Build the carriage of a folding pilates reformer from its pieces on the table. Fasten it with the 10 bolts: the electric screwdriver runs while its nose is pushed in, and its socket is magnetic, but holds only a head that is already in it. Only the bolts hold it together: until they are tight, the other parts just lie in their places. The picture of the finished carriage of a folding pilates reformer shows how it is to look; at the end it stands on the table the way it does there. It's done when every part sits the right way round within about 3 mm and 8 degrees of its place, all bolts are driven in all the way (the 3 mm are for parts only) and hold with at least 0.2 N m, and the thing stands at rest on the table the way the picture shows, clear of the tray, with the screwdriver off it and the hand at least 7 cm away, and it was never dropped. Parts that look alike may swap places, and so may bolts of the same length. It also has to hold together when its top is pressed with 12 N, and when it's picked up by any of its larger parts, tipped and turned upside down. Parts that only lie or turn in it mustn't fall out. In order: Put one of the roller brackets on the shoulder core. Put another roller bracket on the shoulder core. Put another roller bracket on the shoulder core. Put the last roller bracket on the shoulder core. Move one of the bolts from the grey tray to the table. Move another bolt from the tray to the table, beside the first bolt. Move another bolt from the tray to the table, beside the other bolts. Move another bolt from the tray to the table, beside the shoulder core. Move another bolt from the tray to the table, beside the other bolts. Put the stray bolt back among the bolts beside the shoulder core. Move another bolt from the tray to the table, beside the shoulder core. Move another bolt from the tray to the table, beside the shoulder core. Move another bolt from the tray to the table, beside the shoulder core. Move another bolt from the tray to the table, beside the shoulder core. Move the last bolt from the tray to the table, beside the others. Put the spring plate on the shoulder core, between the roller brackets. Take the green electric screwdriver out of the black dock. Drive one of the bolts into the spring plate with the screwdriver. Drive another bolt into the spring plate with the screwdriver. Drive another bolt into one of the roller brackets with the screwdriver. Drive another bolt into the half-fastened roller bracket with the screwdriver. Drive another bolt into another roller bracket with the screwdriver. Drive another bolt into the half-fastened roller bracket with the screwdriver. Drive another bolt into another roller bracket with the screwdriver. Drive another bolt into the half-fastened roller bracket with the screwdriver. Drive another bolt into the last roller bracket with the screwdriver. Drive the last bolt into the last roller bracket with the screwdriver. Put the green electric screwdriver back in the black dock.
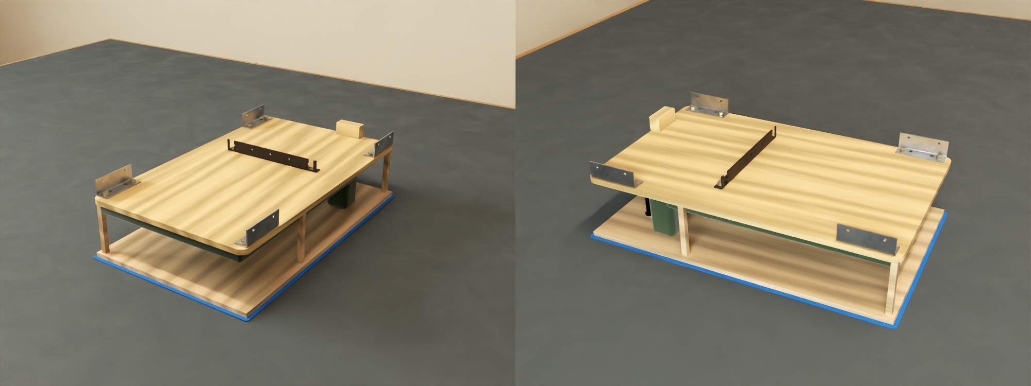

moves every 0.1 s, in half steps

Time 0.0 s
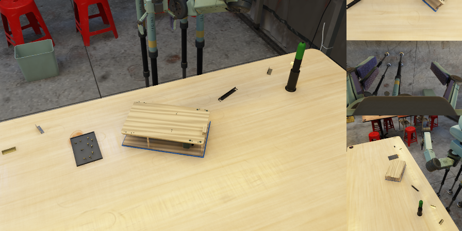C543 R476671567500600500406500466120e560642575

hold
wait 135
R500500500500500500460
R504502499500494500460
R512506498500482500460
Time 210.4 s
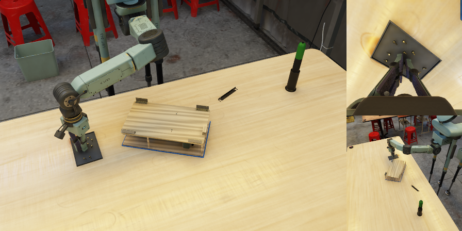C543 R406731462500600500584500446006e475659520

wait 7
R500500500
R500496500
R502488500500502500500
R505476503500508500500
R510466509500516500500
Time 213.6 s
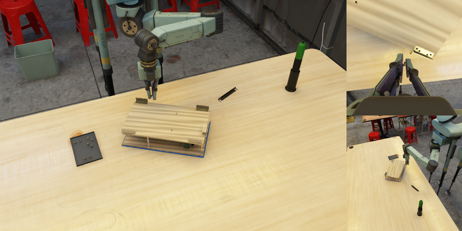C543 R469717518500600500401500486006e533671580

R500558500500542500500
R499536496500526500500
R499518496500514500500
hold
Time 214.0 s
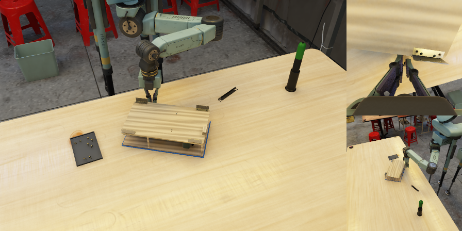C543 R469726518500600501400500508006e533676580

hold
hold
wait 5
R500504502
R500510502
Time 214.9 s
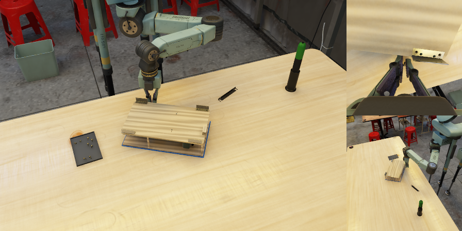C543 R469726518500600501400500509006e533676580

R500516502
R502520500
R502522500
R502518500
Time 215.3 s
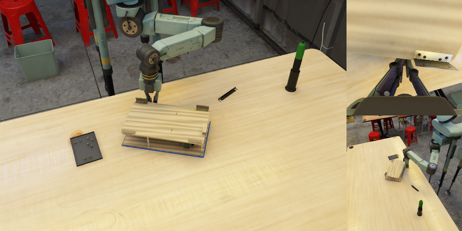C543 R469730518500600501400500509006e534678580

R502512500498500500500
R500508498
hold
hold
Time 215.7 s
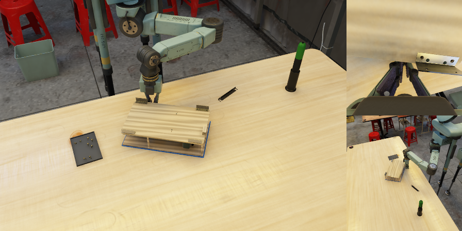C543 R469732518500600500400500509006e534679580

R500502500500500500515
R500502500500500500505
hold
R502502500
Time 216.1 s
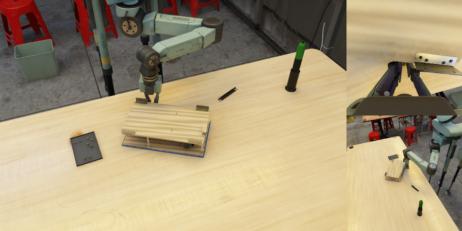C543 R469731518500600500400500509011e534679580

hold
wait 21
R502500500
R500494500
R500482500
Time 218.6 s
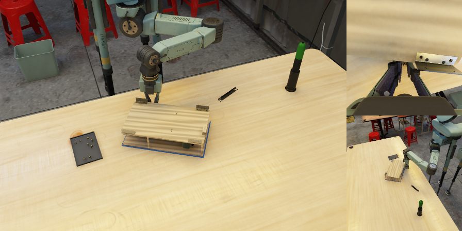C543 R469731518500600500400500509011e534679580

R500460500
R502436500500498500500
R500418500500496500500e496438499
R493412495500496500500e489410498
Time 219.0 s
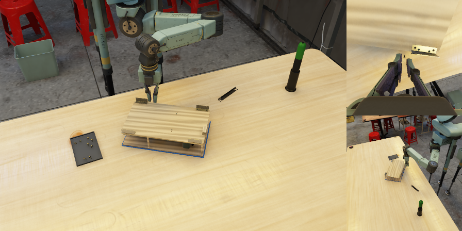C543 R469717518500600500400500507011e533672580

R483416483500496500500
R470432467502496500500
R453452447502494500500
R438474433500494500500
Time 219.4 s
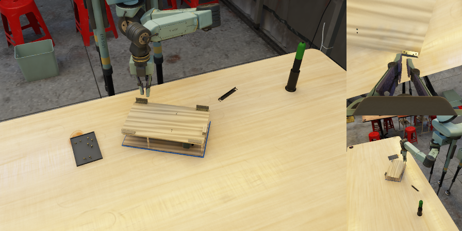C543 R462704510500600500400500503011e528658572

R428490423500494500500
R423498414500494500500
R423502414498494500500
R421504414
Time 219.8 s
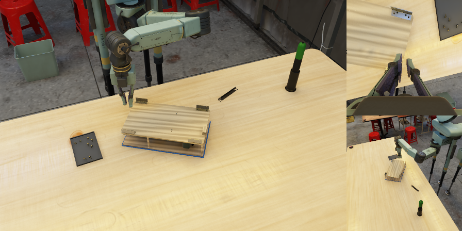C543 R446703493500600501400500499011e516655552

R421506416498496500500
R423518418498494500500
R429536419498494500500
R434554420498494500500
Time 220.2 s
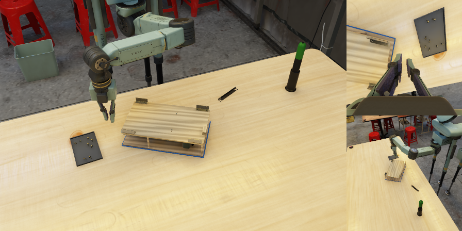C543 R432707478501600501400501496011e501655535

R434562422498494500500
R437562428
R441556437498496500500
R453548451498496500500
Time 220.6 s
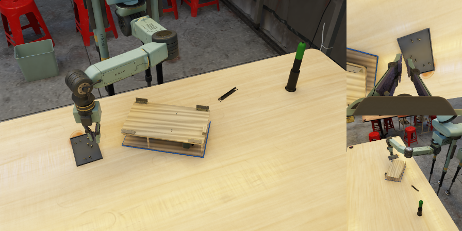C543 R418720462501600501400501492011e485662523

R468534467
R482520479496498501500
R492510491
hold
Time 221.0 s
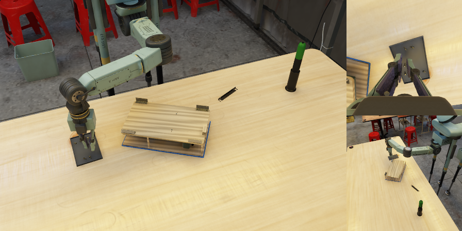C543 R414723458500600500400500491011e480665520

R500502500
hold
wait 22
R500502502
R499506506
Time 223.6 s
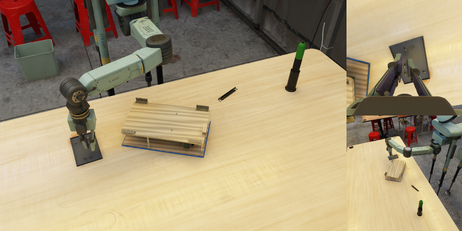C543 R414723458500600500400500491011e480665521

R496510513
R497516517
R497522519
R499524516
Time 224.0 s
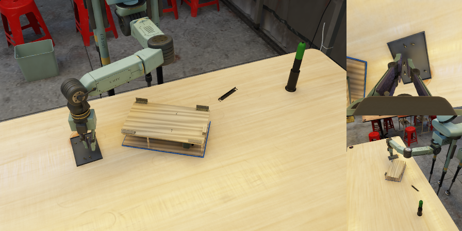C543 R414726461500600500400500491011e482666521

R498524512
R497518507
R498514502
hold
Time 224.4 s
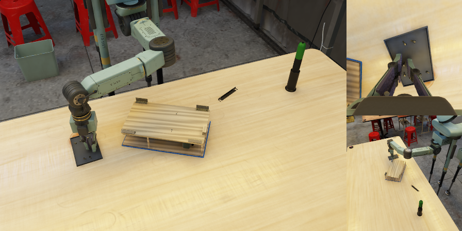C543 R413730463500600500400500491011e483668521

R500504500
hold
R500504500500500500494
R502504500500500500494
R502504500500500500495
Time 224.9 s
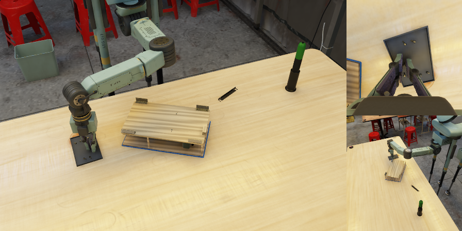C543 R413731463500600500400500491007e483668521

R500498500
R500498500
R500504500
hold
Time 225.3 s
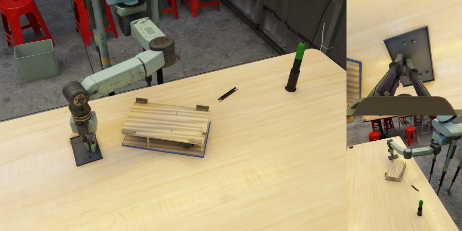C543 R413731463500600500400500491006e483668521

hold
hold
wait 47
R500502500
R500496500
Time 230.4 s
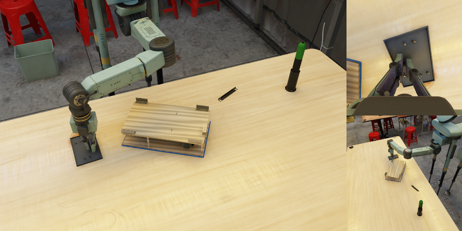C543 R413731463500600500400500491006e483668521

R502486502
R507470507
R515456516500502500500
R525444526
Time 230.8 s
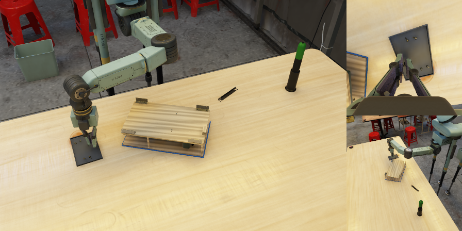C543 R415725465500600500400500492006e485665523

R537438536502504500500
R552438544502504500500
R564438552502504500500
R571444557500504500500
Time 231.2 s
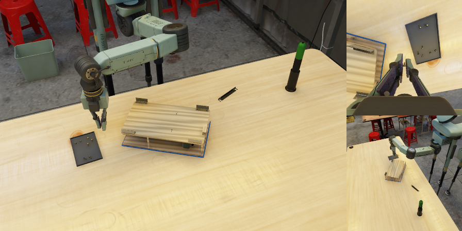C543 R427711475500600499400500494006e495658530

R573450561500506500500
R577460562502506500500
R577470562502506500500
R580484568
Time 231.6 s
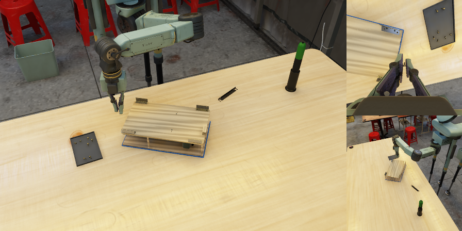C543 R443703488500600499400500498006e510654544

R581494569502504500500
R579500572502506500500e561504585
R579502572502506500500
R581504569502506500500
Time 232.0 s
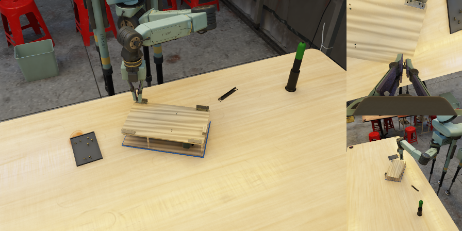C543 R459703502500600499400500502006e523655561

R582508565
R577520560502504500500
R565536550502506500500
R545556537502506500500
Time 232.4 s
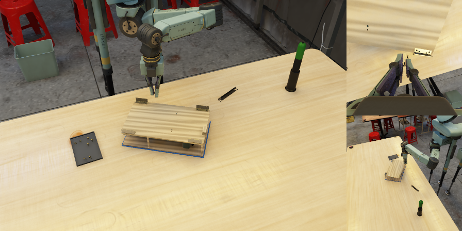C543 R474708514500600499400500506006e532661580

R524570522502504500500
R510578510502504500500
R503570504
R498552500500502500500
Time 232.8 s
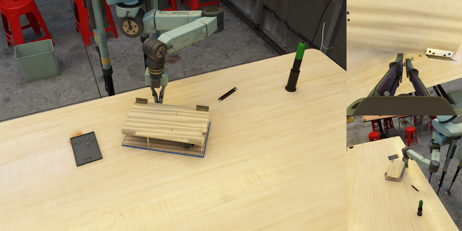C543 R476723516500600500400500508006e534670584

R498532500500502500500
R500512500
hold
hold
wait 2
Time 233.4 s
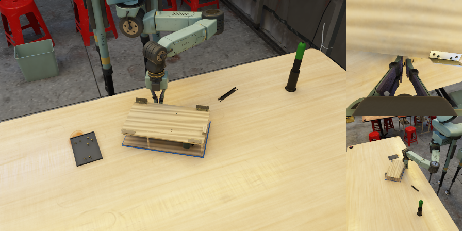C543 R476726516500600500400500509006e534672584

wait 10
R500504500
R498510500
R498516500
R498520500
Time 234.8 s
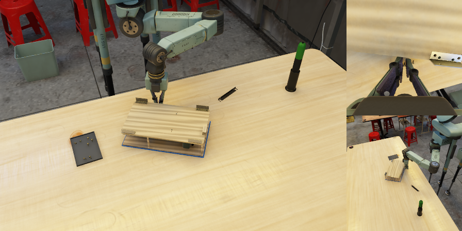C543 R475728516500600500400500509006e534673584

R500520500
R500518500
R500512500
R500508500
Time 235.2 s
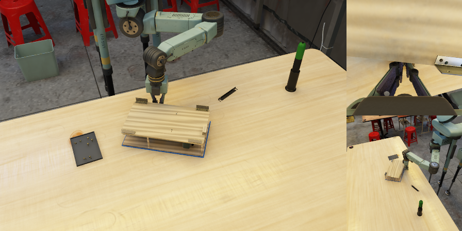C543 R475731516500600500400500509006e535674584

hold
hold
R500502500500500500505
hold
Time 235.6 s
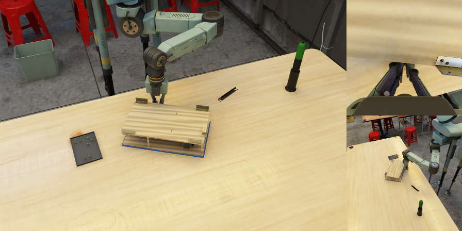C543 R475732516500600500400500509006e535674584

hold
hold
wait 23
R500500500
R500494500
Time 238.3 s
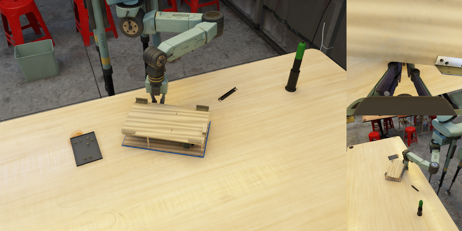C543 R475731516500600500400500509011e535674584

R500482500500494500500
R500464500500482500500
R500444500500466500500
R500428502500448500500
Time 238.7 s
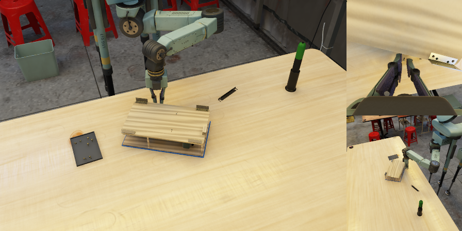C543 R475723516500600500400500491011e534670584

R496418499500432500500
R491418493500418500500
R475428484502406500500
R457448473502404500500
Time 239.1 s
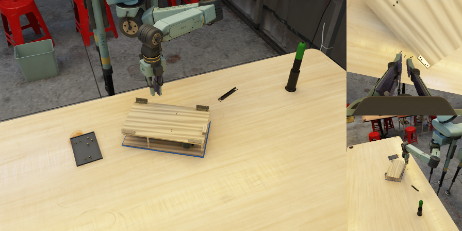C543 R472707514500600500423500437011e532657583

R439470462500406500500e462430446
R425488450498404500500e457448428
R418498447498404500500e457478414
R416500447500404502500e458508406
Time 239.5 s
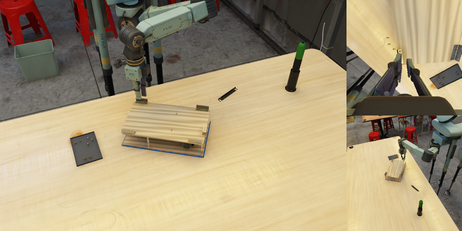C543 R456704504501600500480500402011e523647568

R412500446500402502500e452504407
R412500448498404500500e448508411
R412504448498404500500e441500417
R416516449498406500500
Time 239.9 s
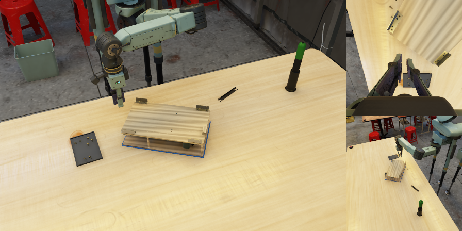C543 R438705494500600501546501411011e512648549

R418526447498404500500e435512428
R420536447498402500500e435524430
R426546448500404500500
R430550445498404500500
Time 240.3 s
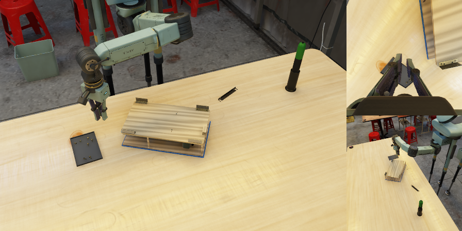C543 R422712483501600501592500461011e498650535

R433550451498410500500
R440546457498420500500
R450538468498434500500
R464526480496456501500
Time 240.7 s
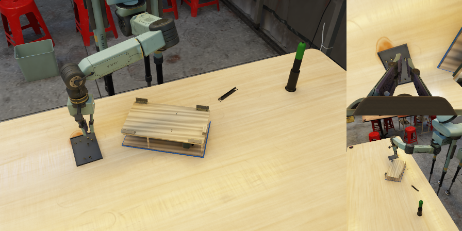C543 R410721475501600501599499513011e485651526

R480516489498474500500
R491508495498488500500
hold
hold
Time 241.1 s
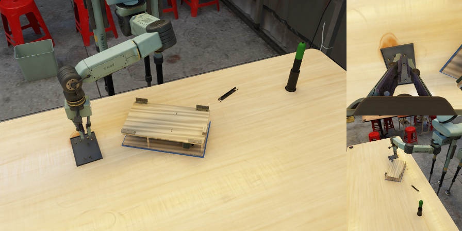C543 R408723474500600500598500521011e482652525

hold
hold
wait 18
R501502496
R501506492
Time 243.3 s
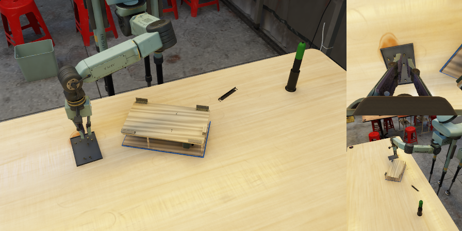C543 R408723474500600500598500521011e482652525

R504512485
R505516479
R504520475
R502522475
